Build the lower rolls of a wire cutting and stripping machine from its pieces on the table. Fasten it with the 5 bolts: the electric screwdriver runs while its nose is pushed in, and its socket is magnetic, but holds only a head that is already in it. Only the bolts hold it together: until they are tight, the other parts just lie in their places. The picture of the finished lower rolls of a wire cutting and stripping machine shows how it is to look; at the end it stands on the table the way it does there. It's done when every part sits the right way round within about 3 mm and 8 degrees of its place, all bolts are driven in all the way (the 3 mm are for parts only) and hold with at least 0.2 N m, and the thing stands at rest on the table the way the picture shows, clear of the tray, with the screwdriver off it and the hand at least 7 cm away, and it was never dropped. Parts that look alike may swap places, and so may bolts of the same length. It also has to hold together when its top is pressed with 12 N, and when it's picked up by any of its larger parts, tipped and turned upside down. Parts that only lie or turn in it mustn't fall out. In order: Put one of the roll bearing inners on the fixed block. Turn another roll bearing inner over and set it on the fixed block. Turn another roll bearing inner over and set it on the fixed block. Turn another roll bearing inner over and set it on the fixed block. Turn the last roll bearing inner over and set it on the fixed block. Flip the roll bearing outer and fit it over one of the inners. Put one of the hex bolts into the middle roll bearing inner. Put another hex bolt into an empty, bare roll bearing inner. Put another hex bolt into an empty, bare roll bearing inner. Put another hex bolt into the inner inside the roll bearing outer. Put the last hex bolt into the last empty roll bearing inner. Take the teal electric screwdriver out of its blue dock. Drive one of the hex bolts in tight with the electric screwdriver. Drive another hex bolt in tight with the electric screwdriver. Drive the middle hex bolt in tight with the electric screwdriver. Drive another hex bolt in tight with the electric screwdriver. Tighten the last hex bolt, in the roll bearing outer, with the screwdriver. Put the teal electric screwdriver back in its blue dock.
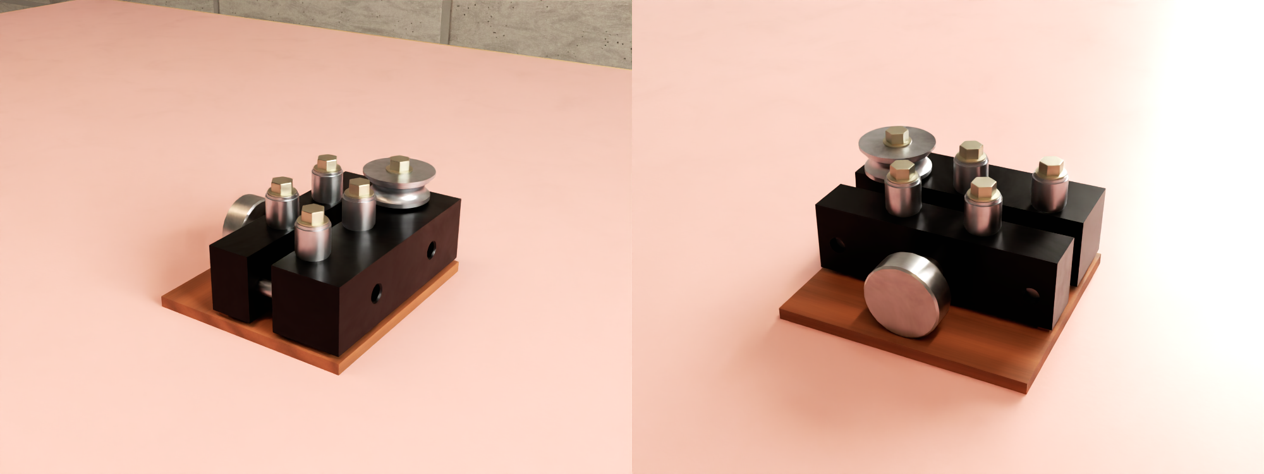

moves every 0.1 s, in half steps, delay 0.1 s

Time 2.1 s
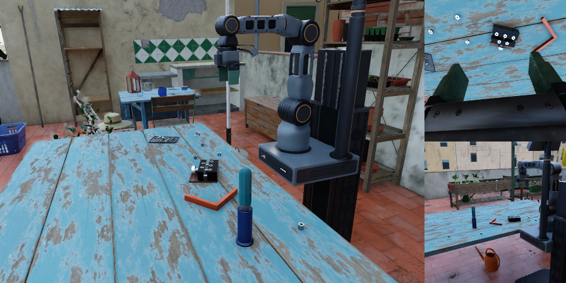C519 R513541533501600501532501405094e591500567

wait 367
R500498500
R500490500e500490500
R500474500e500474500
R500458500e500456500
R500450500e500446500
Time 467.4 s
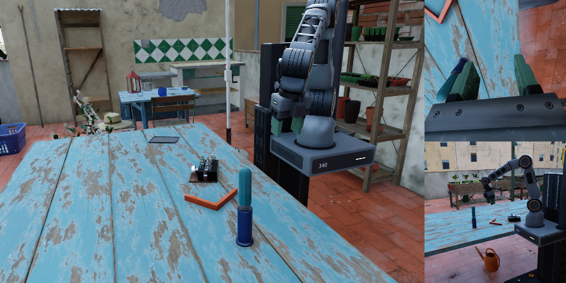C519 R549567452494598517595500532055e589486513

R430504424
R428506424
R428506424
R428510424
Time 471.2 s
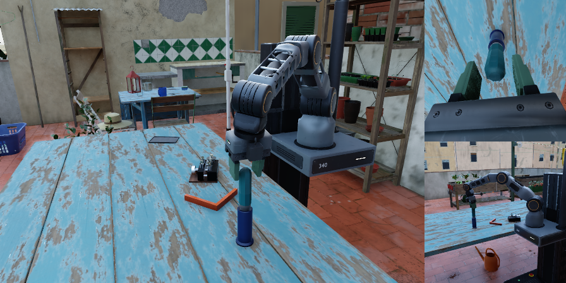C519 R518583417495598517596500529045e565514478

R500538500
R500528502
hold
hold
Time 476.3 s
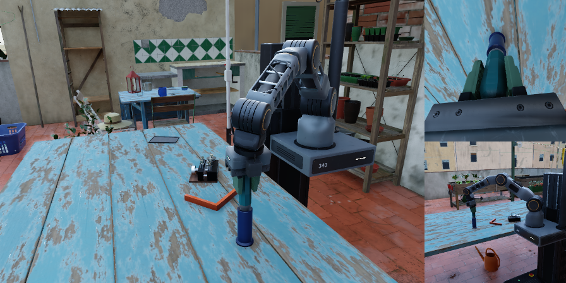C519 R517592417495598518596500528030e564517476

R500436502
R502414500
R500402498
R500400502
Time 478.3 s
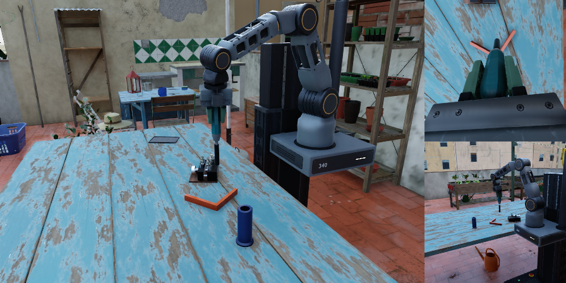C519 R500565484499598518599500510030e571490515

R480518588
R484522575502504500500
R488522553
R494518534
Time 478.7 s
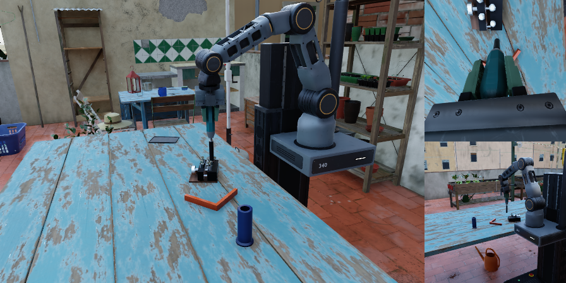C519 R496569502499598517600499507030e570489520

R498508516
R499502506
hold
hold
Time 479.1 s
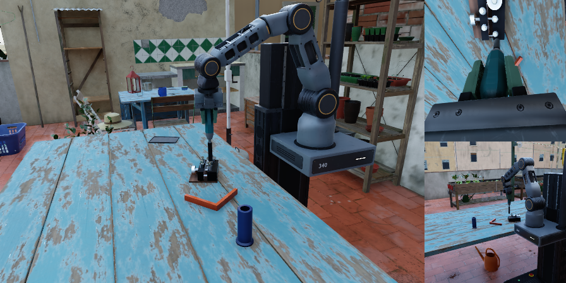C519 R495572507499598518600499507030e569489521

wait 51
R499500508
R496504520
R496506522
R496506516
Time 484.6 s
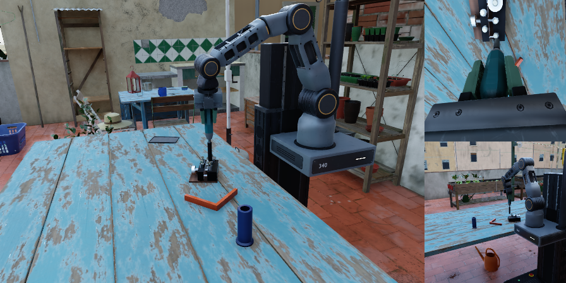C519 R494572509499598518600500507030e569489522

R497506508
R498506504
R500508500
R502510500
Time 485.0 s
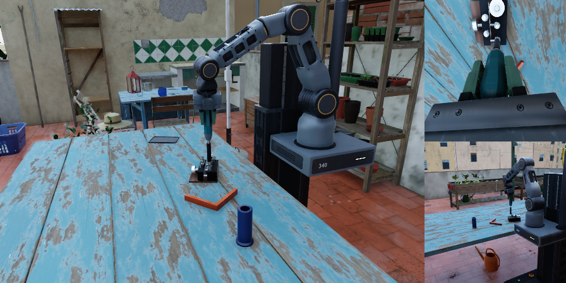C519 R493574511499598518600499506030e568490522

R502512498
R502514496
R502518496
R502518496
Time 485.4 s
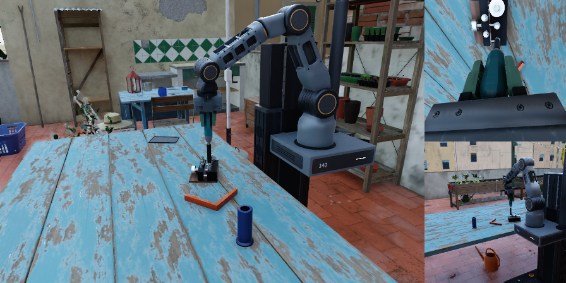C519 R494575511499598518600500507030e568490522

R504516498
hold
hold
hold
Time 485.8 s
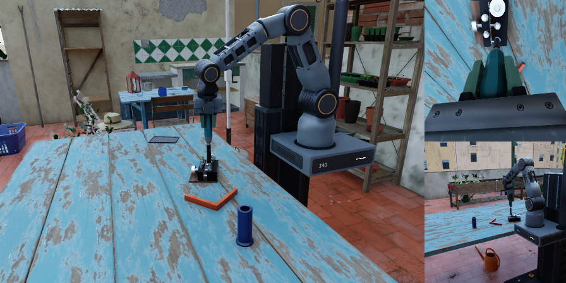C519 R494576510498598519600501507029e568490522

hold
hold
hold
hold
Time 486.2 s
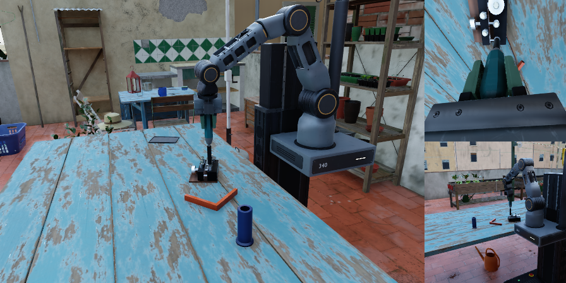C519 R494577510499599517600500507029e567490522

hold
R500508502
hold
hold
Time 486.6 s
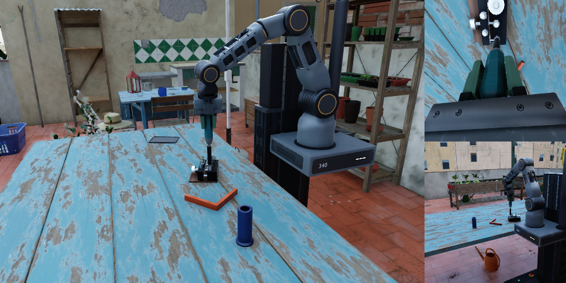C519 R494577510499599517600500507029e567490522

hold
R500508502
hold
R500508502
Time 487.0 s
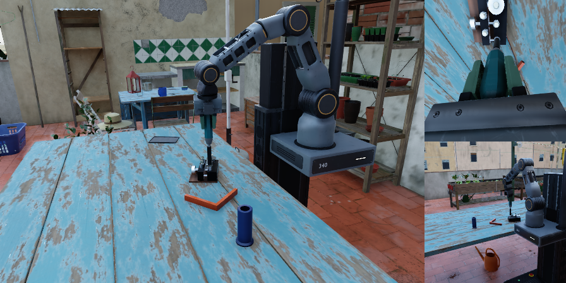C519 R494577510499599517600499507029e567490522

hold
hold
R502508502
hold
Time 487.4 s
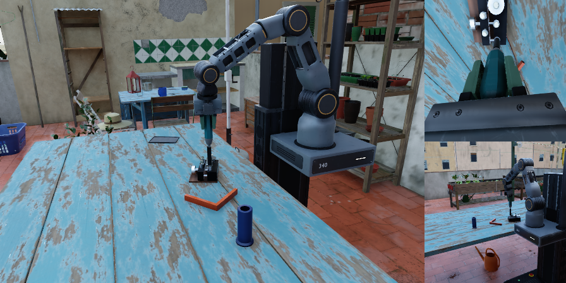C519 R494578510500599517600499507029e567490522

hold
R500508502
hold
hold
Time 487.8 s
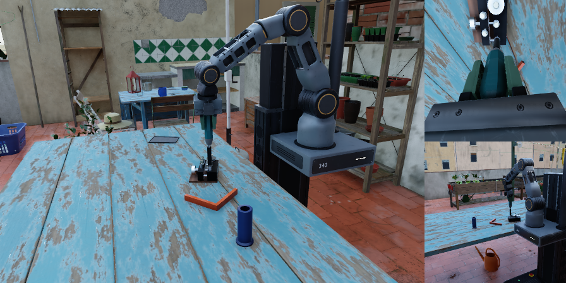C519 R494578510499599517600500507029e567490522

hold
hold
R500508502
hold
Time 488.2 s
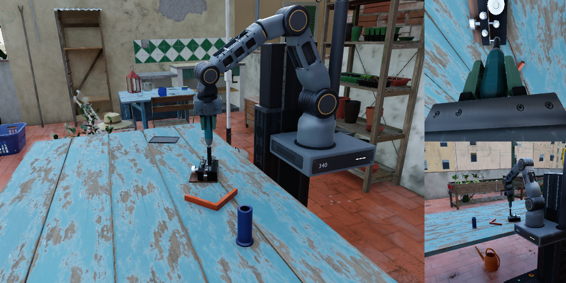C519 R494578510499599517600499507029e567490522

hold
hold
hold
R502508502
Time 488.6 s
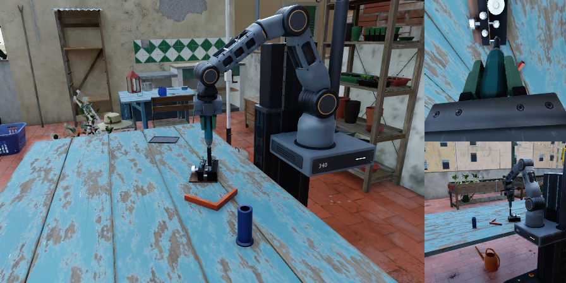C519 R494578510500599517600499507029e567490522

hold
R500508502
R500508502
hold
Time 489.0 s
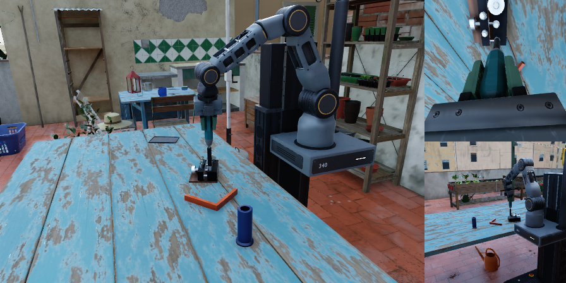C519 R494579510499599517600500507030e567490522

hold
R500508502
hold
hold
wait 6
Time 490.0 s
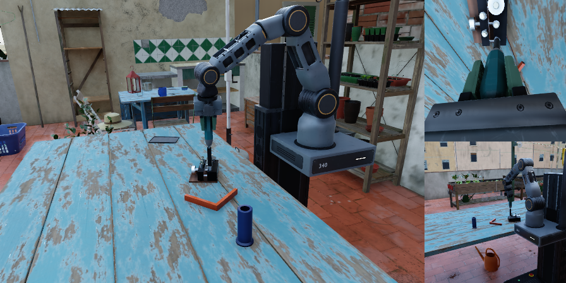C519 R494579510499599517600499507030e566490521

hold
hold
hold
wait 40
R500502500
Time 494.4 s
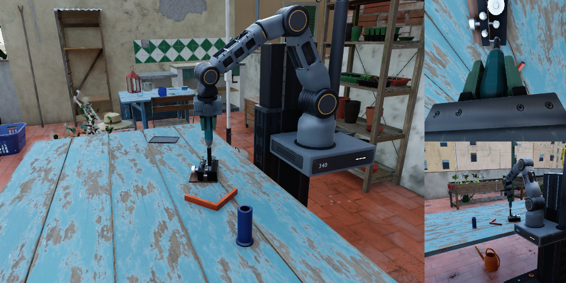C519 R494579510499599517600499507030e566490521

R500490500
R502476500
R502466502500504500500
R495464508500506500500
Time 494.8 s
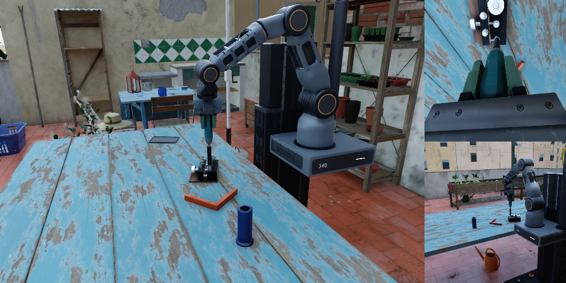C519 R494576510499598518600499506030e567490522

R483478512500508500500
R474490515500508500500
R474496517500506500500
R482498514500504500500
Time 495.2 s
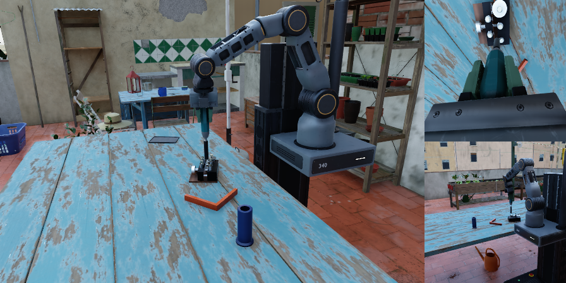C519 R490572512501598518600499501030e567490522

hold
hold
hold
hold
hold
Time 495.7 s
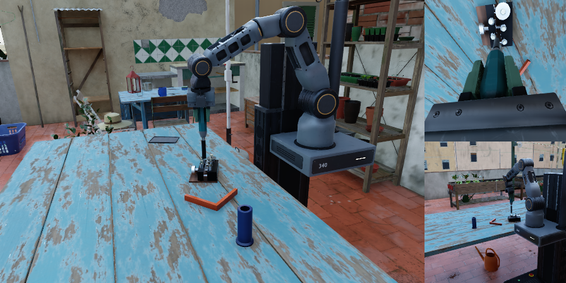C519 R489572514501598518600499500030e565491523

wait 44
R496500502
R489504507
R487508509
R489508507
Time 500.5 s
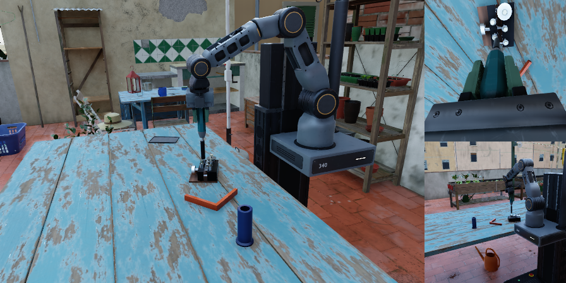C519 R487573514501598518600499500030e564491523

R496506504
R498504502
R500504500
R500508500
